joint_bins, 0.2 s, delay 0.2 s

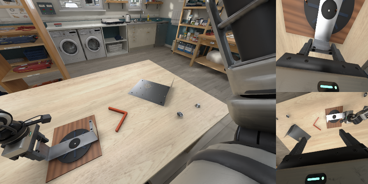R joints 138 7 -96 56 -48 116 -124, 402 -38 531, 0 0 -100, 0 100 0, 110. L joints 102 42 -126 98 -83 59 -43, 450 208 72, 0 -5 -100, -100 8 0, 62. Torso joints 387. Base. Head -31 40. Camera 113 -44 510, 66 -39 -64, -51 -86 0

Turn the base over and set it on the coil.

128 128 128 128 128 128 128 255 128 127 128 129 127 128 131 199 128 128 128 128 128 128
